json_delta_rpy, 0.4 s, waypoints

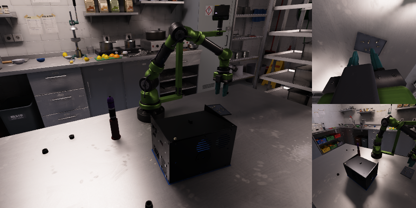R 166 387 132, 2 0 -100, -98 -18 -2, 38. Camera 886 -369 524, -83 38 -42, 43 90 -3

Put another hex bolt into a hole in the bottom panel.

{"arm": {"position": {"x": -38.2, "y": 55.9, "z": -79.5}, "rotation": {"roll": 0.1, "pitch": 1.1, "yaw": 24.3}}}
